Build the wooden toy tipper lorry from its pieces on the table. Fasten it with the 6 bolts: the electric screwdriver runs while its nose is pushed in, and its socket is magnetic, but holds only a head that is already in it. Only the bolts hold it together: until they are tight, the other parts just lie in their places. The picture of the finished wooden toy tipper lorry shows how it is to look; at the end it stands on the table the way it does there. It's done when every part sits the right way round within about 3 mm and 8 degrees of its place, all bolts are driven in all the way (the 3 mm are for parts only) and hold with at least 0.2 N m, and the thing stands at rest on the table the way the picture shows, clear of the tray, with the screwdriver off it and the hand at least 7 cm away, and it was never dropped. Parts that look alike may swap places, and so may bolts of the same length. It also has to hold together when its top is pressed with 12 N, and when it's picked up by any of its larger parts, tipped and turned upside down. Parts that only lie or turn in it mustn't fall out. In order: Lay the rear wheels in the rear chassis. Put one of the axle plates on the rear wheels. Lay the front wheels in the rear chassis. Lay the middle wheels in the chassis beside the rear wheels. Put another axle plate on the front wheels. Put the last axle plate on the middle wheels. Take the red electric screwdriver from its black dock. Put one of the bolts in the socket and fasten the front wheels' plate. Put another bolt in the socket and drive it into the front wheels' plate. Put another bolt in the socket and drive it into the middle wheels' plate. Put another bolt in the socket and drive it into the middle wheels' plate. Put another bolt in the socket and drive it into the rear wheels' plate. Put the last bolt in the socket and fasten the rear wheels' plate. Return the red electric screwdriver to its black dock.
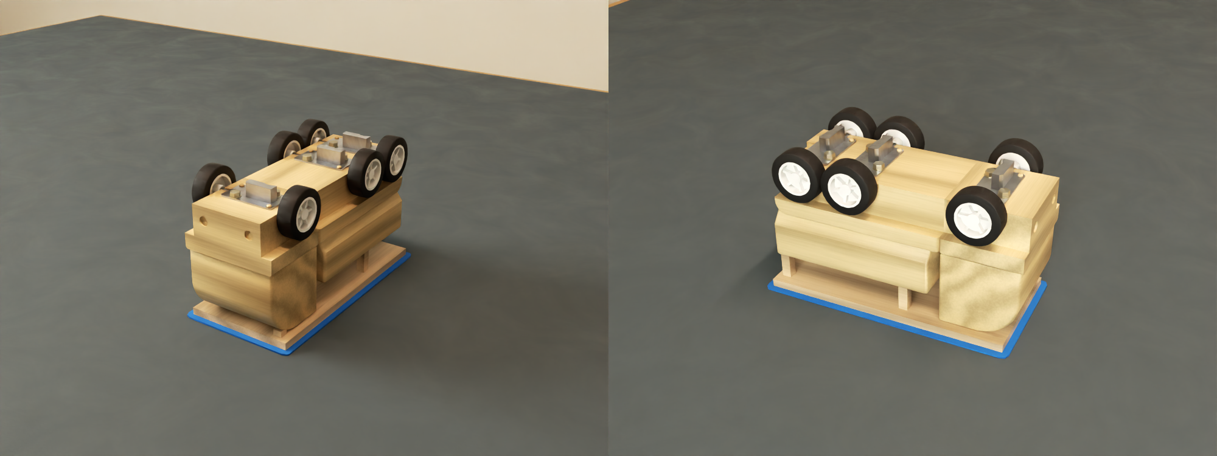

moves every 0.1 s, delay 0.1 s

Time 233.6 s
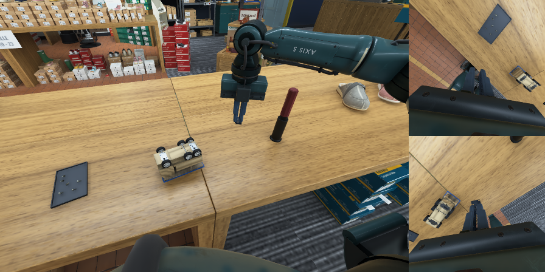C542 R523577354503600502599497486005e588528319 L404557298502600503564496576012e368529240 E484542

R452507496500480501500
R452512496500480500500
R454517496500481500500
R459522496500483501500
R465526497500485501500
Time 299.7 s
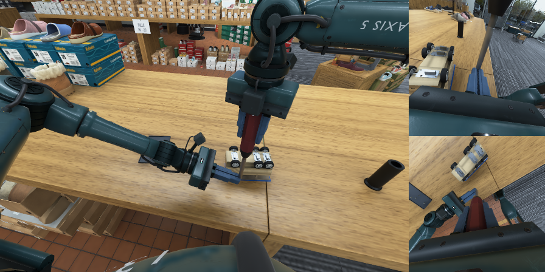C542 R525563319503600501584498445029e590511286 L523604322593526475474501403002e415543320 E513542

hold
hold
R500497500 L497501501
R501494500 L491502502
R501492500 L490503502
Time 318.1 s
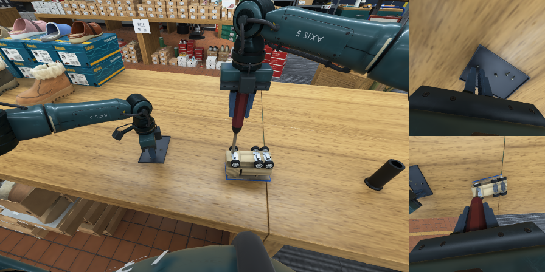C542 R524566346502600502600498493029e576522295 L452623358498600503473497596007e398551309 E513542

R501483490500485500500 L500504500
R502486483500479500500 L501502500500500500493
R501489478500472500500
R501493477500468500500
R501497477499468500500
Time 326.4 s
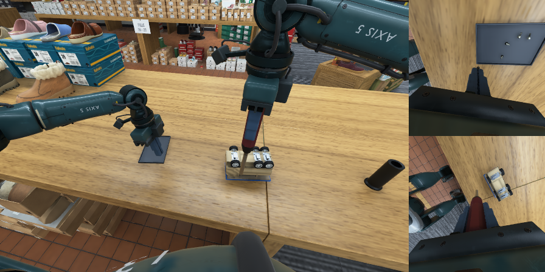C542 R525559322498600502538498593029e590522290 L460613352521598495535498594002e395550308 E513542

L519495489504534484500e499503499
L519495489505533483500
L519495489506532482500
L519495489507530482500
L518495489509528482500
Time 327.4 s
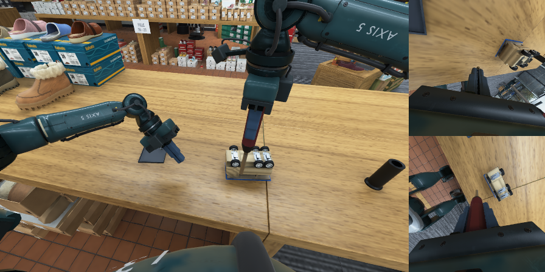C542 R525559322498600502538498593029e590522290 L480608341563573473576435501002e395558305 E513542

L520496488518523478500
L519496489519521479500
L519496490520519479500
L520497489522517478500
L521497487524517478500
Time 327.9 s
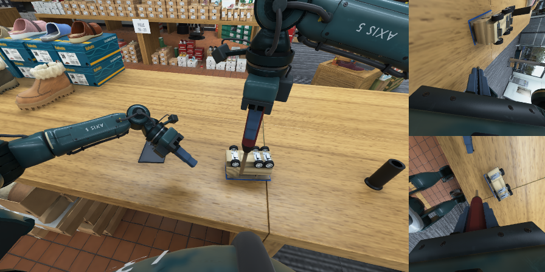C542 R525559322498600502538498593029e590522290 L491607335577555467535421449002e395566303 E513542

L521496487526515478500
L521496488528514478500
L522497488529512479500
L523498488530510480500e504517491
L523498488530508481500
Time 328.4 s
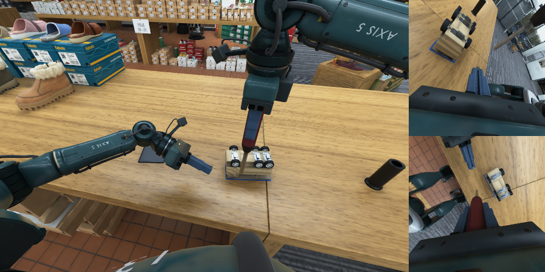C542 R525559322498600502538498593029e590522290 L504605329588537469489454412002e397576298 E513542

L523497488528506483500
L523498489523504487500
L524498491516503492500
L523498493509502495500
L521498495
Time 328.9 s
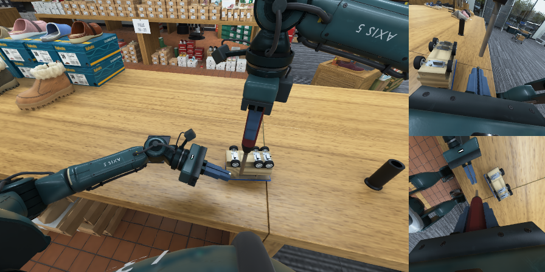C542 R525559322498600502538498593029e590522290 L517603324593527474474499404002e402585295 E513542

L515498497501500500500
L508499498
L503500498
hold
hold
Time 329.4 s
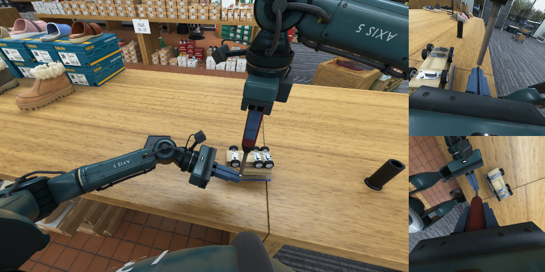C542 R525559322498600502538498593029e590522290 L523603322593526475474501404002e406587297 E513542

hold
hold
hold
hold
L500499500
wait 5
R500500499
R501501499
R501502499
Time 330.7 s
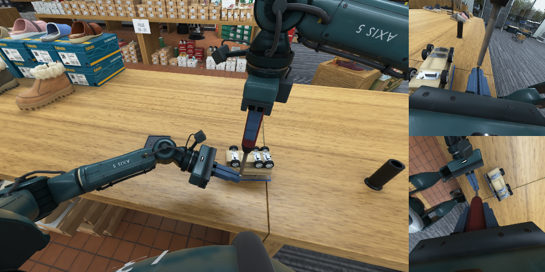C542 R525559322498600502538498593029e590522290 L523603322593526475474501404002e406587297 E513542

R501503499
R501503499
R500503500
R500502500
hold
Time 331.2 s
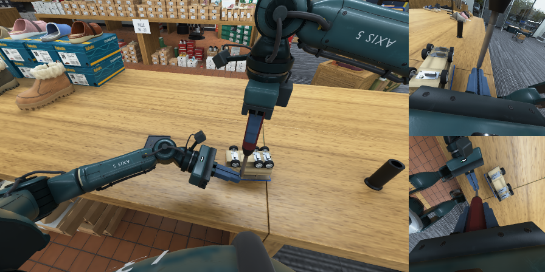C542 R525561321498600502538498593029e591523290 L523603322593527475474501404002e406587297 E513542

R500501501 L500499500500500499500
R500501502
R500501501
R499501499
hold
R499501498
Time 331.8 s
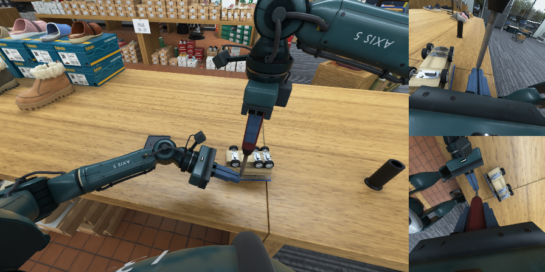C542 R525561322498600502538498593029e591523290 L523603322593526475474501404002e406587297 E513542

R500501498
R501500499
R502500500
R502501501
hold
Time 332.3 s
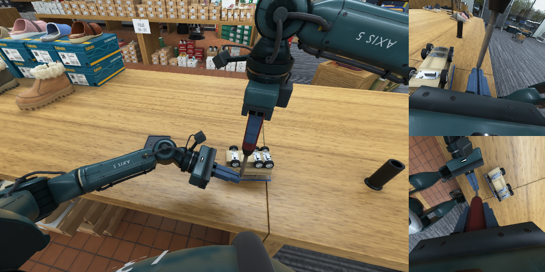C542 R526561321498600503538498593029e592523289 L523603322593526475473501404002e406587297 E513542

R500501500
R499501500
hold
hold
hold
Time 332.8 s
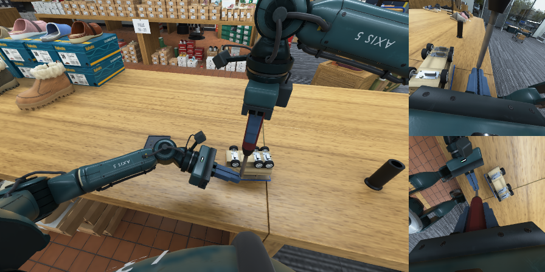C542 R525561322498600502538498593029e591523290 L523603322593526475474501404002e406587297 E513542

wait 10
R500500500
R500499499
hold
R500500501 L500499500
hold
R498500501
R498500499
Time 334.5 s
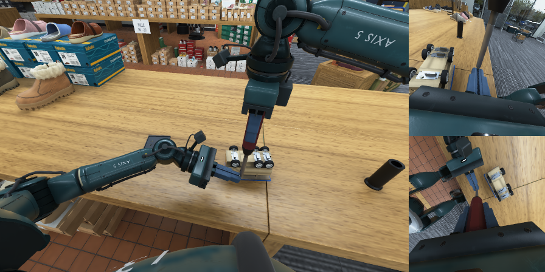C542 R526561322498600502538499593029e591523290 L523603322593526475474501404002e406587297 E513542

R499500498
R500500498
R501500498
R502500499
R503500501
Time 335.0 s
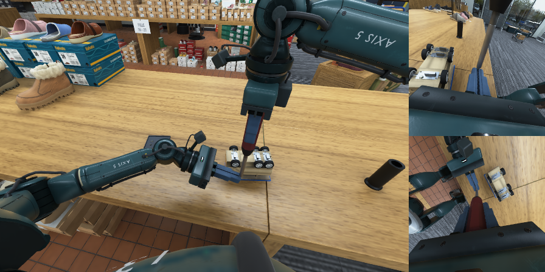C542 R525561321498600503538498593029e591523290 L523603322593526475473501404002e406587297 E513542

hold
R500500501
R498500500
hold
hold
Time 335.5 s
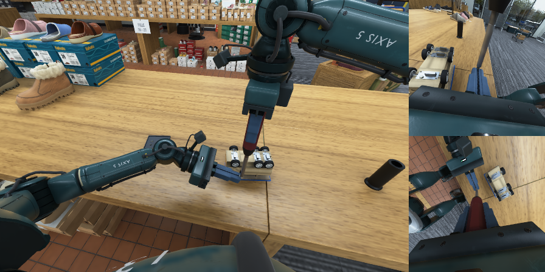C542 R526561321498600502538499593029e591523290 L523603322593526475474501404002e406587297 E513542

hold
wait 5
R500500500500502500500
R500500500500506500500
R500499500500510500500e501495498
R500499500500516500500
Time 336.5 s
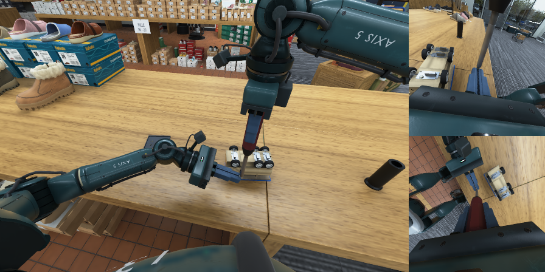C542 R525561321499600502541498591029e591523290 L523603322593526475474501404002e406587297 E513542

R500500499500522500500
R500500499500524500500
R500500500500524500500
R500500500500525500500
R500501500500526500500
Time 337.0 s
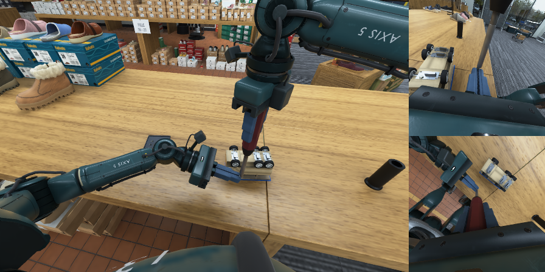C542 R526561321500600503573498568029e591520289 L523603322593526475474501404002e406587297 E513542

R500500500500525500500
R500500500500524500500
R500500500500525500500
R500501500500525499500
R500500500500524499500
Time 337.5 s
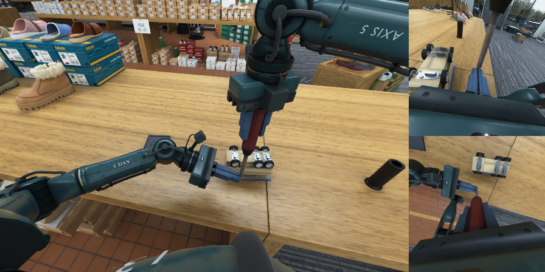C542 R526561320501600502597498525029e591519288 L523603322593526475474501404001e406587297 E513542

R500500500500522500500
R500500499500516500500
R500500499500510500500
hold
R500500500500499500500
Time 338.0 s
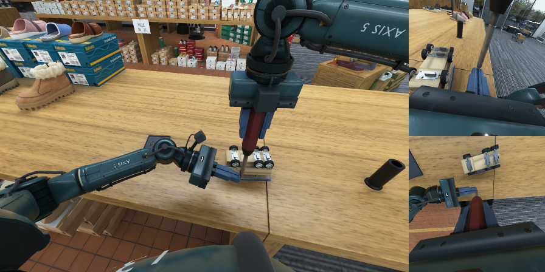C542 R526561319502600502600498490029e591517288 L523603322593526475473501404001e406587297 E513542

R500501500500497500500
hold
R500500500500499500500
R500500500500499500500
hold
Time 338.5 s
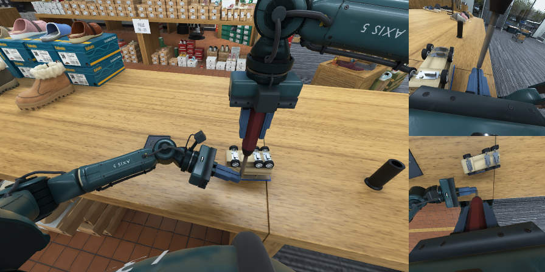C542 R526561320502600502600498492029e591517288 L523603322593526475474501404001e406587297 E513542

hold
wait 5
R500500500500502500500
R500500500500506500500
R500500500500510500500
R500500500500514500500
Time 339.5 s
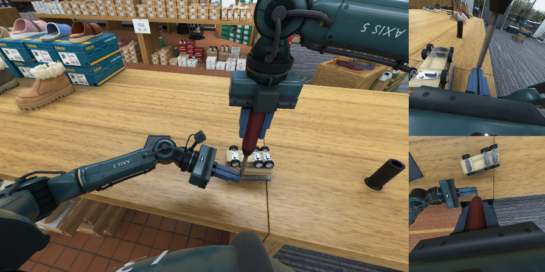C542 R526561320502600502599498487029e591517288 L523603322593526475473501404002e406587297 E513542

R500500501500517500500
R499500501500519500500
R499500500500518499500
R500501500500513499500
R500501500500507500500
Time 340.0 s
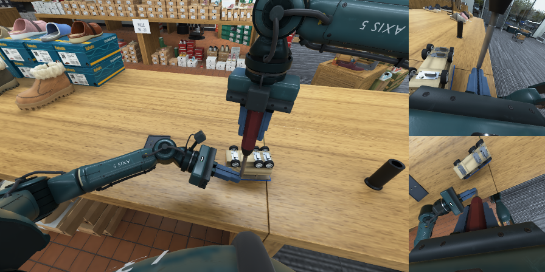C542 R525561319503600501590497456029e591515287 L523603322593526475474501404002e406587297 E513542

R500501500500501500500
R500501499501497500500
R500501499501497500500
R500501500500498500500
hold
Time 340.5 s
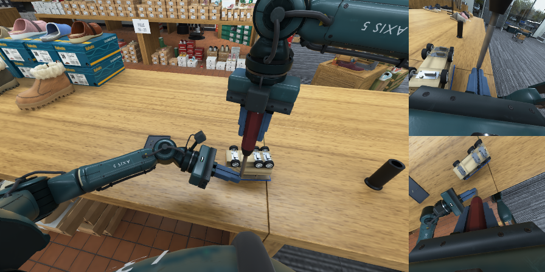C542 R525561319503600501590498456029e591515287 L523603322593526475474501404002e406587297 E513542

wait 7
R500500500
R500500499
R500500498
R501500499
R502500500
R502501501
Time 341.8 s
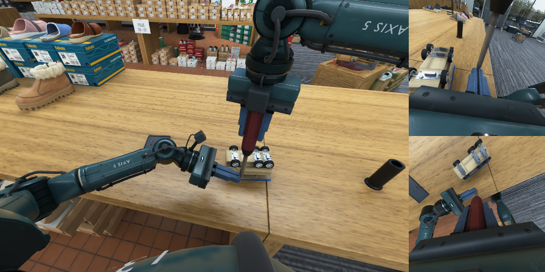C542 R525561319503600502590498456029e591515287 L523603322593526475473501404002e406587297 E513542

R501500502
R499500502
R498500501
R498500499
hold
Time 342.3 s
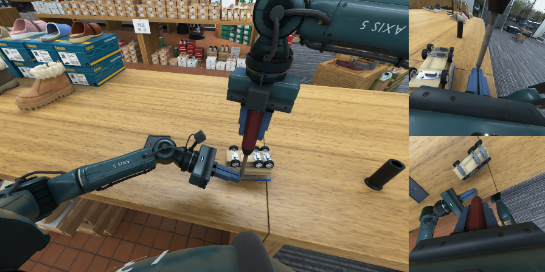C542 R525561320504600501590497456029e591515287 L523603322593526475474501404002e406587297 E513542

R499500498
R501501499
hold
hold
hold
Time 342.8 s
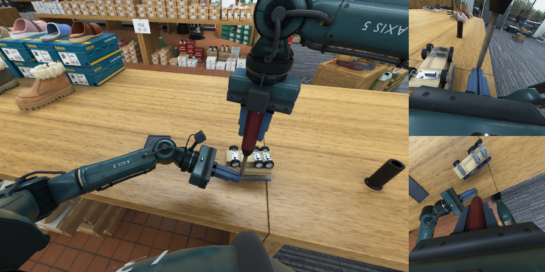C542 R525561319503600501590498456029e591515287 L523603322593526475473501404002e406587297 E513542

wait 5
R500500500
R500500500500499500500
R500499500500496500500
R500499500500492500500
R500499500500486500500
R500499500500480500500e499500501
R500500500500477500500
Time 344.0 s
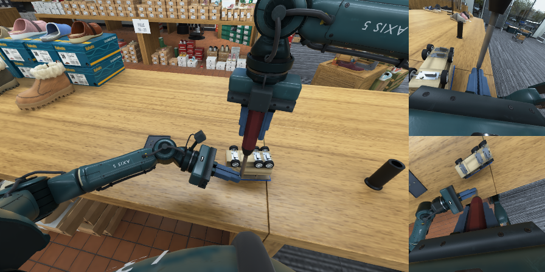C542 R526561319503600502595498468029e591516287 L523603322593526475474501404002e406587297 E513542

R500500499500475500500
R500500499500474500500
R500500500500474500500
R500500500500475500500
R500499500500476500500
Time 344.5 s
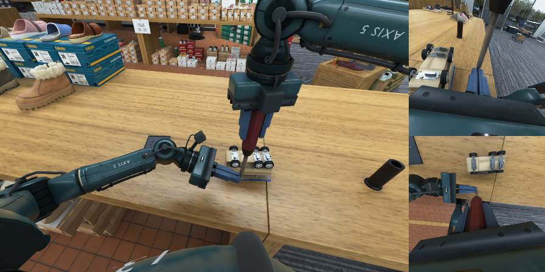C542 R526561320502600503599498516029e591518288 L523603322593526475473501404002e406587297 E513542

R500499500500475500500
R500500500500474500500
R500500499500474500500
R499500499500476500500
R500500500500482500500
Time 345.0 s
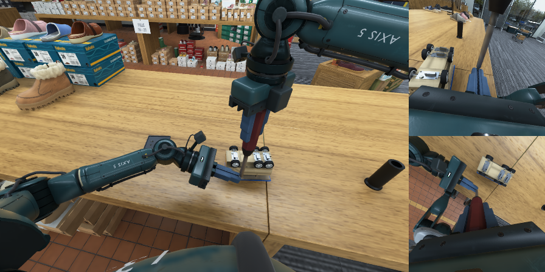C542 R526561321500600503580498560029e592521289 L523603322593526475474501404002e406587297 E513542

R500500501500488500500
R500500500
R500500500500501500500
R500501500500503500500
R500501500500503500500
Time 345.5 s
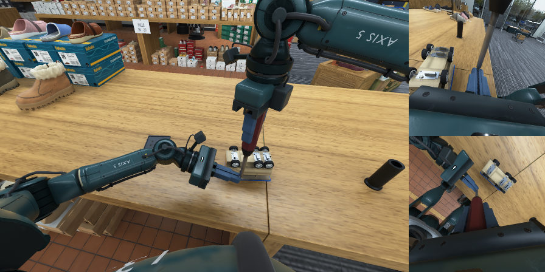C542 R526561321499600503567498574029e591522289 L523603322593526475473501404002e406587297 E513542

hold
R500500500
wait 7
R501500500
R502500500
R502500501
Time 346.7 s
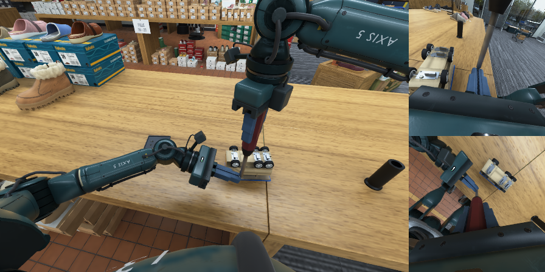C542 R526561321499600503569498572029e591522289 L523603322593526475474501404002e406587297 E513542

hold
R499500501
R497500500
R497500499
R498500497
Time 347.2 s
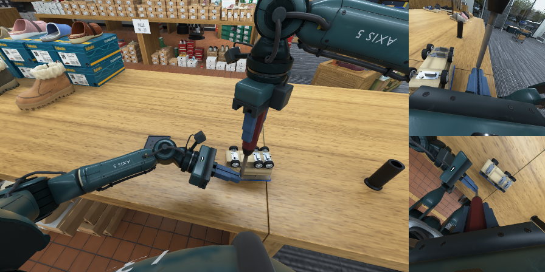C542 R526561321500600503569498572029e591521289 L523603322593526475474501404002e406587297 E513542

R500500497
R502500498
R503500500
hold
R500500501
